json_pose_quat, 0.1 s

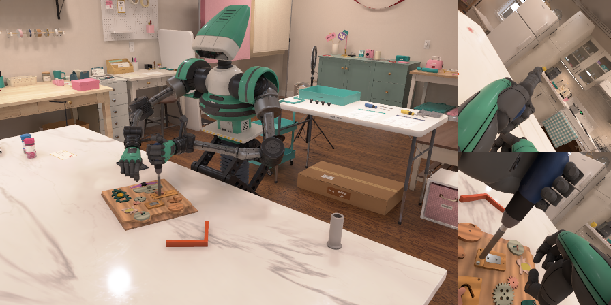R 617 88 98, 22 28 -94, 59 73 35, 3, tips 18 34 106, 19 60 108, 7 44 74, -10 40 66, -21 39 59. L 610 113 237, 85 -52 6, -52 -85 -3, 0, tips 66 -95 79, 22 -38 75, 5 -37 75, -11 -31 69, -28 -40 73. Base. Camera 1405 1267 713, -70 -63 -34, -68 74 2
{"right": {"position": [0.617, 0.088, 0.098], "rotation": [0.057, 0.328, 0.928, 0.169], "gripper": 0.003, "thumb": [0.018, 0.034, 0.106], "index": [0.019, 0.060, 0.108], "middle": [0.007, 0.044, 0.074], "ring": [-0.010, 0.040, 0.066], "little": [-0.021, 0.039, 0.059]}, "left": {"position": [0.610, 0.113, 0.237], "rotation": [0.186, 0.658, -0.196, 0.702], "gripper": 0.000, "thumb": [0.066, -0.095, 0.079], "index": [0.022, -0.038, 0.075], "middle": [0.005, -0.037, 0.075], "ring": [-0.011, -0.031, 0.069], "little": [-0.028, -0.040, 0.073]}, "base": [0.000, 0.000, 0.000]}

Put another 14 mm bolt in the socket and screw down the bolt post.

{"right": {"index": [0.019, 0.059, 0.108]}, "left": {"position": [0.611, 0.114, 0.249], "rotation": [0.186, 0.660, -0.197, 0.701], "thumb": [0.064, -0.095, 0.080], "index": [0.022, -0.039, 0.070], "middle": [0.005, -0.039, 0.068], "ring": [-0.011, -0.034, 0.063], "little": [-0.028, -0.041, 0.071]}}
